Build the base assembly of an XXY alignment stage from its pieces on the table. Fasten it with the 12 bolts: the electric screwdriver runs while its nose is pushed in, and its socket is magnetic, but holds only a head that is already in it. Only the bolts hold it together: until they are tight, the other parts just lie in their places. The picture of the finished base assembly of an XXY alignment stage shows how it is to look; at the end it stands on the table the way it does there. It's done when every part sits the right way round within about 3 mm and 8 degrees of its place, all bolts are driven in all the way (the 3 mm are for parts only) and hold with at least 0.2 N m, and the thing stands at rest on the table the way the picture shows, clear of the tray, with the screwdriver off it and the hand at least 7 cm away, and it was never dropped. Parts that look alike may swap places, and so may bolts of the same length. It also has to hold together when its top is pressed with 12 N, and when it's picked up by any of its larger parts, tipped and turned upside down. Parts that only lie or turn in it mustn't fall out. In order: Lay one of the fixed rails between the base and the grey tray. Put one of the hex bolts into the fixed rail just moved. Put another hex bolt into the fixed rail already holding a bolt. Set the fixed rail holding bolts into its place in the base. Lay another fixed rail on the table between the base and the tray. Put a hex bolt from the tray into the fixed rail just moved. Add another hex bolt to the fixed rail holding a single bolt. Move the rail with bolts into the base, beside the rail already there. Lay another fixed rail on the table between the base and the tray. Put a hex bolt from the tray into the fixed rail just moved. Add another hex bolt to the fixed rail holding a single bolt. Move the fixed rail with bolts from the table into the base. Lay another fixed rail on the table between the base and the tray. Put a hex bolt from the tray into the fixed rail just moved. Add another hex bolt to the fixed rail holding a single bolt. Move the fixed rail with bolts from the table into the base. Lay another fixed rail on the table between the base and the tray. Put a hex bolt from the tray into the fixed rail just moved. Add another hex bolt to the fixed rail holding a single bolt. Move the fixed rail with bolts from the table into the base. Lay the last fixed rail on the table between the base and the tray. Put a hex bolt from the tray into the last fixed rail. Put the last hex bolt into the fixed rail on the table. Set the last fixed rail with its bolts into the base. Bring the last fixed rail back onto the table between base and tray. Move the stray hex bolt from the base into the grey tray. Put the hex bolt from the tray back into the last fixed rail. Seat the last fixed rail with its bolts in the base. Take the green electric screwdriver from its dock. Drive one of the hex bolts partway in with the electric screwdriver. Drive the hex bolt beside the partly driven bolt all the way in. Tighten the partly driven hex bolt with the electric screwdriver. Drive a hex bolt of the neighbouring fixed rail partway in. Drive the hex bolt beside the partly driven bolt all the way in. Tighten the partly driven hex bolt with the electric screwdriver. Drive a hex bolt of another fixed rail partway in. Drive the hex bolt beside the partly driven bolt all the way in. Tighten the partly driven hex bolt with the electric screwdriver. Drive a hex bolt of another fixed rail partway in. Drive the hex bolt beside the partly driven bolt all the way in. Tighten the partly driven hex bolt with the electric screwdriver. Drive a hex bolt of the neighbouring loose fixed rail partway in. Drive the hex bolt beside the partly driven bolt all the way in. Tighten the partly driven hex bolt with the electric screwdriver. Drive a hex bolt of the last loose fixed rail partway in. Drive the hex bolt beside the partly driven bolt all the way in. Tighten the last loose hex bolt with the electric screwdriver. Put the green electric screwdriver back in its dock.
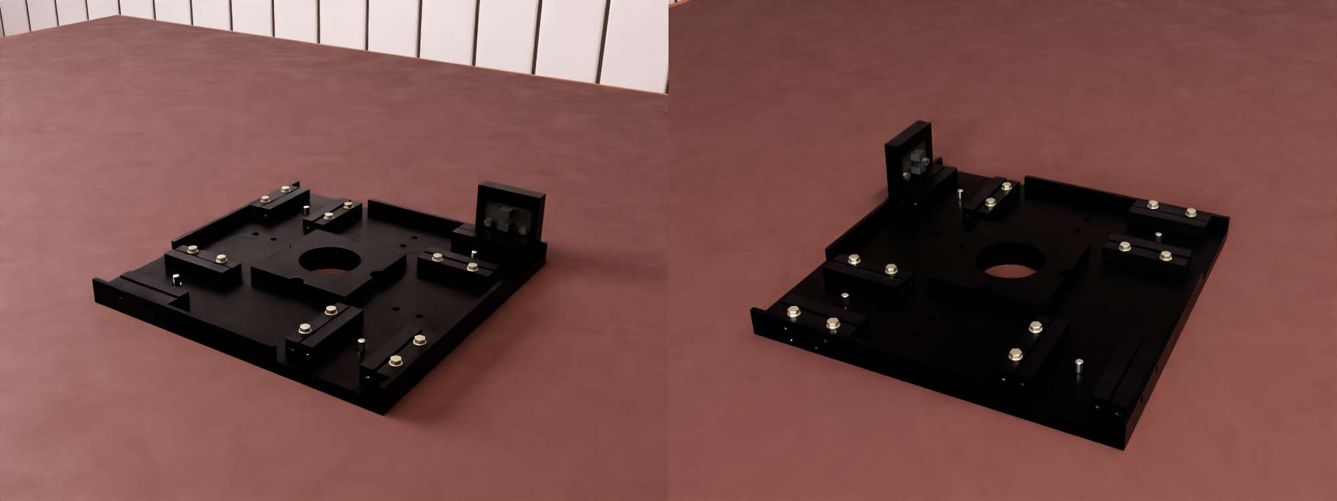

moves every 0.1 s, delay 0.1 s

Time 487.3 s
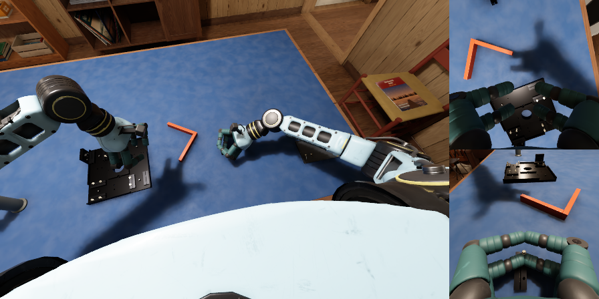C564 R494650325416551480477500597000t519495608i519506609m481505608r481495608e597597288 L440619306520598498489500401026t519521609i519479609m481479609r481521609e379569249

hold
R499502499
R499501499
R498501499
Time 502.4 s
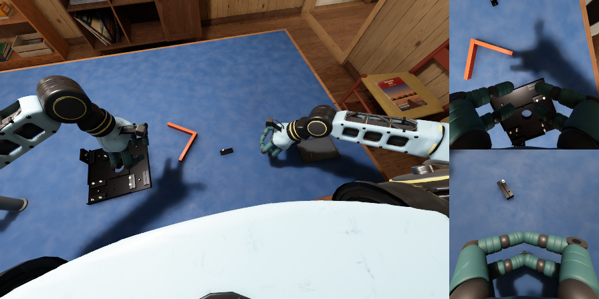C564 R531646329442581509517501599000t519495608i519505608m481505607r481495607e618572279 L440619306520598498489500401026t519521609i519479609m481479609r481521609e379569249

R457499502501464513500
R467500502500472510500e474532521
R476500501500480507500
R486500501500488504500
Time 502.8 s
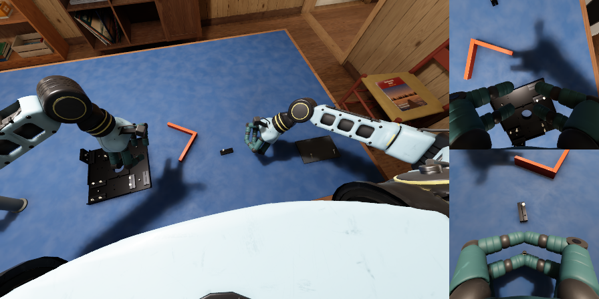C564 R518646329433574488483501599000t519495608i519505608m481505607r481495607e610584285 L440619306520598498489500401026t519521609i519479609m481479609r481521609e379569249

R493499500
hold
hold
hold
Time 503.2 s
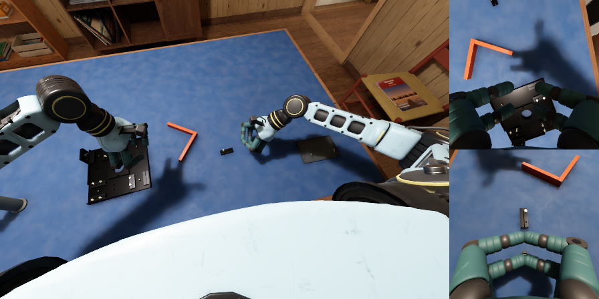C564 R517646329433573485478500598000t519495608i519505608m481505607r481495607e608585287 L440619306520598498489500401026t519521609i519479609m481479609r481521609e379569249

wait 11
R499500499500499501500
R495500499500499502500
R489499498499498505500
R479499496498498509500
